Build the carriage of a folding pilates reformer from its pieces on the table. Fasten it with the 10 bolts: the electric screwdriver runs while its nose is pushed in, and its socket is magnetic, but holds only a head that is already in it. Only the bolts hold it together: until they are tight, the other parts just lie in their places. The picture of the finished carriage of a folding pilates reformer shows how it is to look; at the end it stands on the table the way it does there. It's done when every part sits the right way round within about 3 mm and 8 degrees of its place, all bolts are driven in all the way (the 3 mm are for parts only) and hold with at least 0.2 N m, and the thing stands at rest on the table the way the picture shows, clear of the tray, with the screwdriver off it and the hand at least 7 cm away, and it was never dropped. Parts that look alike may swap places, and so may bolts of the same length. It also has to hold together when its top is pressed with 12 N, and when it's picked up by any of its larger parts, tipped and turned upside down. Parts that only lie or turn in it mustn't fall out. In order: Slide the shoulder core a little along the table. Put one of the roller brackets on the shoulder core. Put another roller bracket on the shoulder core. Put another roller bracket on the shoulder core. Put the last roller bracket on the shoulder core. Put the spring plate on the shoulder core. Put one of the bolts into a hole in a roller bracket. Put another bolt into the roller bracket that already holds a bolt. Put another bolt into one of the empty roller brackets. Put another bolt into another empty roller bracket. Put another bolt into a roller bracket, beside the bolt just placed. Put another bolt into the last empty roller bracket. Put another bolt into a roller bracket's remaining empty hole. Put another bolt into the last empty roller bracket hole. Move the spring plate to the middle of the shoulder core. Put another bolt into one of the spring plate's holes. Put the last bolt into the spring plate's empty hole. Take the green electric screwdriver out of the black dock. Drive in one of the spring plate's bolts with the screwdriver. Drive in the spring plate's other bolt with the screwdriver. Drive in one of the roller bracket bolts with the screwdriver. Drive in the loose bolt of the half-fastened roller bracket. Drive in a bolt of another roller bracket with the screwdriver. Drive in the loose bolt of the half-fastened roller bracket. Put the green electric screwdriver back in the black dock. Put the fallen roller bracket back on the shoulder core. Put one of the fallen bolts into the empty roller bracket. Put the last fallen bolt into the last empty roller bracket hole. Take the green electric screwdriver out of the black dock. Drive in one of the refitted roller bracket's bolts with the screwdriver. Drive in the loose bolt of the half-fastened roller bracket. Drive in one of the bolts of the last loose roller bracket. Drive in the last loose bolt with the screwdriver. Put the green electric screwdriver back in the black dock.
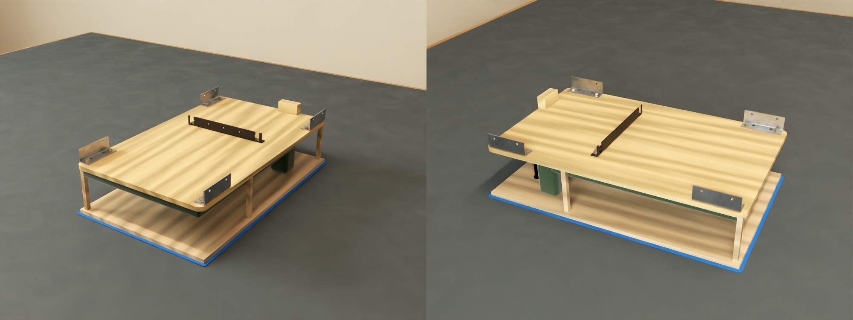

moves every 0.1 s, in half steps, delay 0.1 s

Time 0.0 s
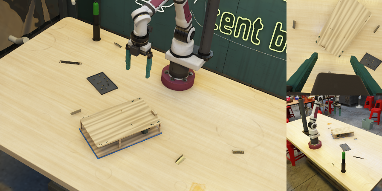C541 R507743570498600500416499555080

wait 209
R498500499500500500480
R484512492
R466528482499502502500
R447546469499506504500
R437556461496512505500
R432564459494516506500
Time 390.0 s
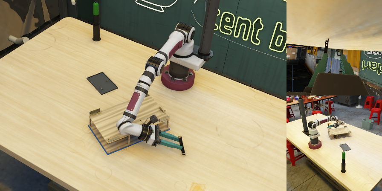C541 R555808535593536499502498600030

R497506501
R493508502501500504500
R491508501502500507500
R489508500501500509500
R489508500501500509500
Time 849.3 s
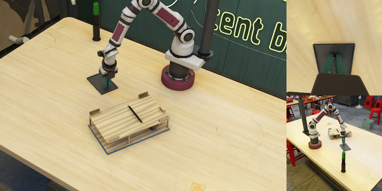C541 R469818633490598517411499454006

hold
hold
hold
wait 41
R500498500
R500496500
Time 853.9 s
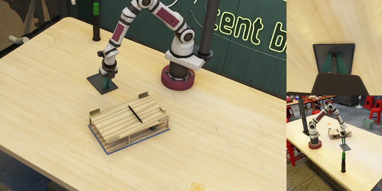C541 R469818633490598517411499454011

R500492500
R500488500
R500486500499502502500
R502484501499504502500
R502484501500520500500
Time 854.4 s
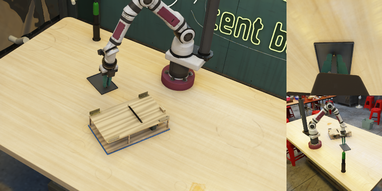C541 R469815633489598517411498455011

R502488501499540497500
R502494501499558496500
R504496501500566494500
R504496501501568492500
R504496501501568492500
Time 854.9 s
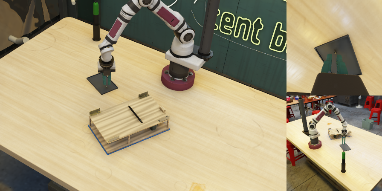C541 R470813634500598519400501497011

R504496501499568491500
R504496499500568489500
R504498499498568489500
R504498499498566487500
R503496499499566485500
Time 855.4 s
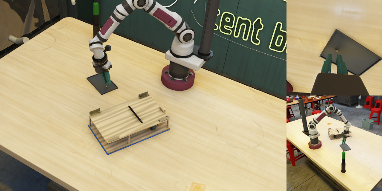C541 R472812635520597512418510556011

R501496498500566483500
R501498498498566482500
R500498500497566480500
R500500500497566478500
R500500500498564476500
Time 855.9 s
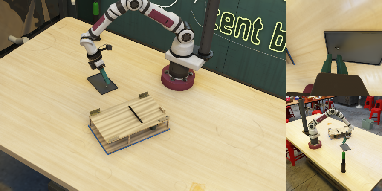C541 R473811635538592493466521592011

R501500498497562473500
R499502497495562471500
R499502497494560468500
R499502497492560468500
R497502497493558466500
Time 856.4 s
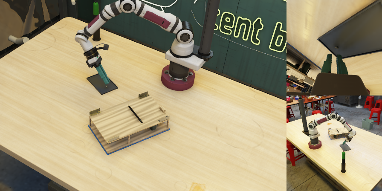C541 R474811635549580466526524593011

R497502497492556461500
R496502499491554459500
R496502499489554458500
R496504499489550458500
R496504499489546460500
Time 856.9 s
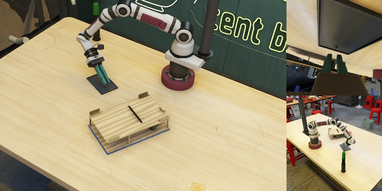C541 R473812634549558435574511566011

R498508499490534469500
R498512499493520478500
R498514499495510490500
R500512500
R502510501500500500500
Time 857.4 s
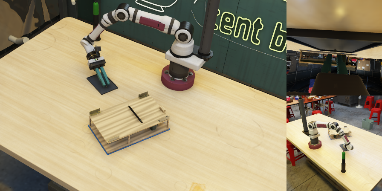C541 R472814633544543421588497548011

hold
hold
hold
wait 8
R499502502500498500500
R499504502498496499500
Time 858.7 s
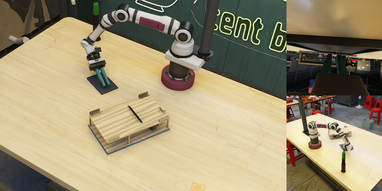C541 R473815633544543421588497548011

R500506500498496499500
R500506500
R500506500
hold
R500502500
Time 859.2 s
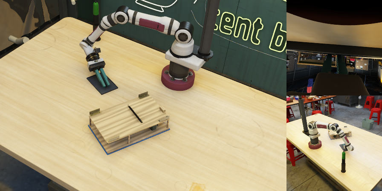C541 R472816634546542422587498550011

R500500500500500500489
hold
hold
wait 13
R500498500
R500496500
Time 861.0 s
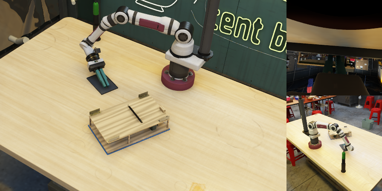C541 R472817634546542422587498550006

R500492500
R500490500
R501484498500498500500
R503478492499496502500
R502462475499488508500
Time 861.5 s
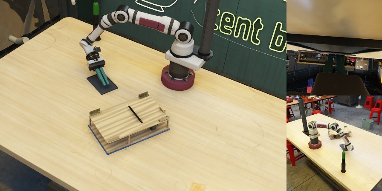C541 R472814634546543422586498550006

R505450457500478517500
R507444443499464527500
R509446439496456535500
R509454439494452540500
R507462443491450543500
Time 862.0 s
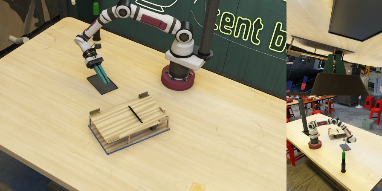C541 R474802623555552434571513569006

R507468445490450541500
R507472445490450541500
R507476443488448540500
R505478443487448538500
R505482443487446536500
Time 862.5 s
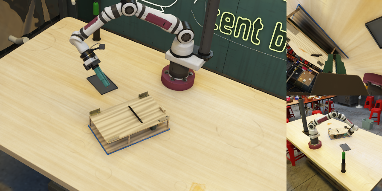C541 R475795608557569456523538590006

R505486443487446536500
R506488441486446535500
R505492438484446533500
R505494438484446533500
R505496438484444533500
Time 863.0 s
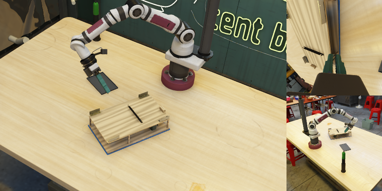C541 R476791593550582474465547581006

R505496438485444531500
R504498436486444529500
R502500433484442528500
R501502430484442528500
R501504430486442529500
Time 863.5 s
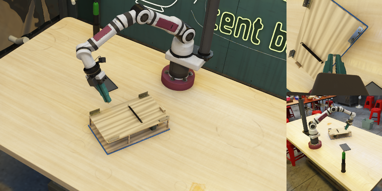C541 R476791578538591485423541549006

R501504430486442529500
R504506429484442526500
R504506427484442526500
R504508421486442529500
R505508415486444529500
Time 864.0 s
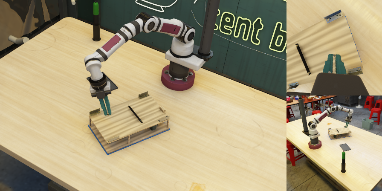C541 R476792557521597489402520491006

R505512408485452524500
R505516408484462520500
R503522431489478513500
R503526456494490506500
R501524479
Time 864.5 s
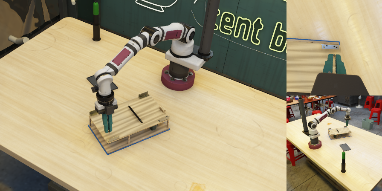C541 R478795535506599484412498453006

R501518492
R501512498
R500510500
hold
R500504500
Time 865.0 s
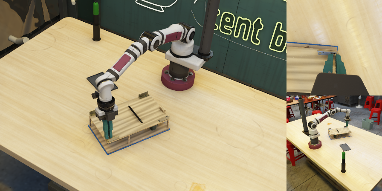C541 R478799532506598483412497452006

R500504500
R500504500
R499502502
hold
R500500500
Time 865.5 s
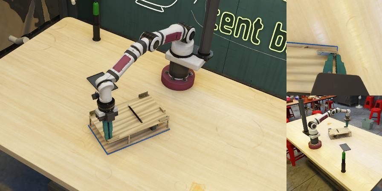C541 R478800532506598483412497452006

hold
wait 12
R500504500500496500500
R500506500502494501500
R500508500
R500506500
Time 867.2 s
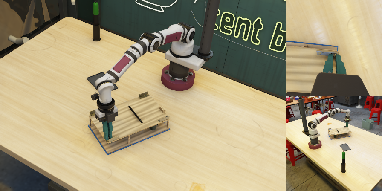C541 R478801532506599484414497450006

R500506500
R500506500
hold
hold
hold
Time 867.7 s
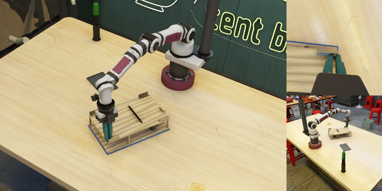C541 R478802532506598484414497450006

hold
hold
hold
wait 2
R500502500500500500514
R500502500500500500505
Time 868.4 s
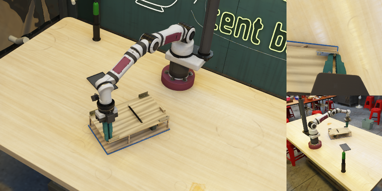C541 R478802532506598484414497450006

hold
hold
hold
R500498500
R500496500
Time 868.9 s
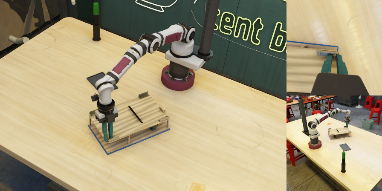C541 R478802532506598484414497450011

R499492502
R499490504
R499488504
R497488503
hold
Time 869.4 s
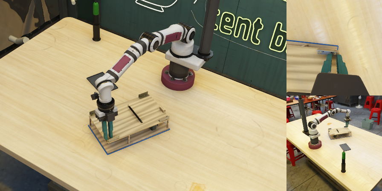C541 R478800533506598484414497450011

hold
hold
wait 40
R502496501
R504486501
R511476506500500500504
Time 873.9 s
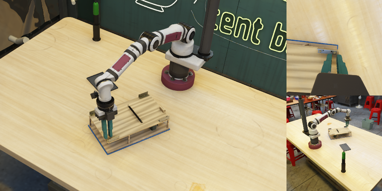C541 R478799533506598484414497450011

R531464519502500501500
R554456534504500501500
R574458547508500503500
R585466553509502503500
R593476556512502502500
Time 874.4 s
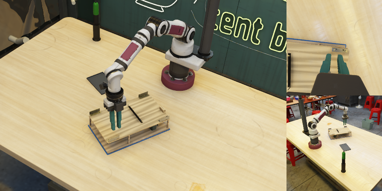C541 R488790539504599485414496450015

R595488557512502502500
R595498557512500502500
R595506557512500502500
R593514556512502502500
R590524553512502502500
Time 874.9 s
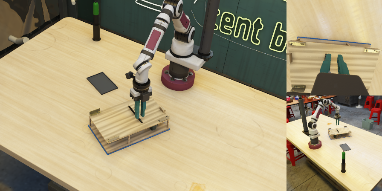C541 R512788553500600493413497451015

R583534548510500501500
R569540539
R545540524
R523534508503502499500
R509524499
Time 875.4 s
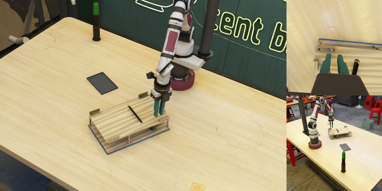C541 R530796564498600499413498451015

R503514497501500498500
hold
hold
hold
hold
hold
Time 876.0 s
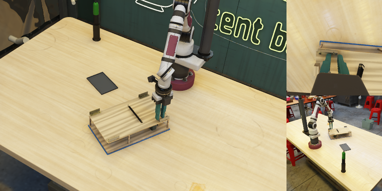C541 R532799563499600500413499452015

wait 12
R498502499
R498506499
R500510500
R501510498
R501506498
R500504500
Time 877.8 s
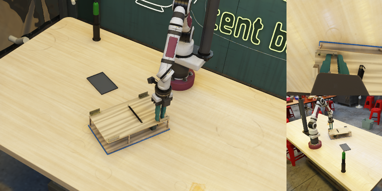C541 R532801563499600500413499452015

R500504500
R500502500
hold
R500498500500500500485
R500500500
hold
